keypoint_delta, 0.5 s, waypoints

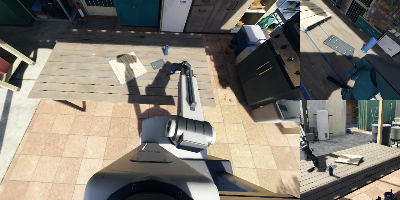R 218 840 635, -8 100 -2, -28 -1 96, 29, tips 15 25 122, 21 70 123, 4 70 123, -12 71 119, -28 72 108. Base. Camera 884, 0 93 36, 100 0 0

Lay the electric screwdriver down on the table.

R502521502501500494499501503t500500500i500500500m500501500r500500500l500500500 B500500500
